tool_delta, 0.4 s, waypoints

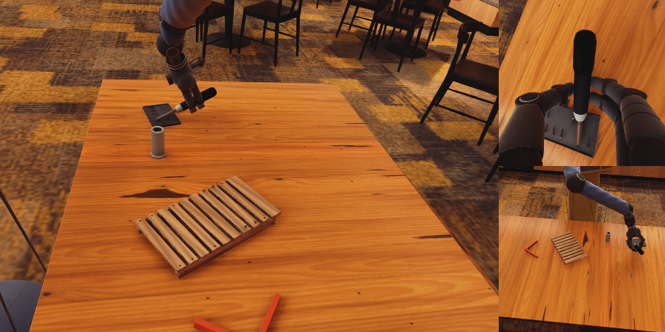R -135 644 1248, 20 88 42, 52 27 -81, 23, tips 0 -23 176, 15 22 178, -15 22 177. Base. Camera 708, 6 58 81, 100 -10 0

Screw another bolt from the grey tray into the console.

R500500499500500500485t500522491i500481493m500482493 B500500500
